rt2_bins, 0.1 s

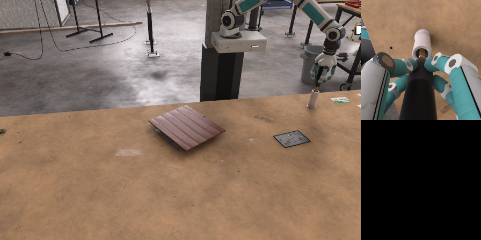R 570 359 179, -4 -3 -100, 49 -87 1, 27, tips 0 -22 146, 21 -7 147, 12 18 147, -13 17 146, -20 -6 146. Base. Camera 1864 -585 864, -82 11 -56, 14 99 0

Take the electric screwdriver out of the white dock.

0 128 128 143 128 128 128 236 128 128 128 128 128 128 128 128 128 128 128 128 128 128 128 128 128 128
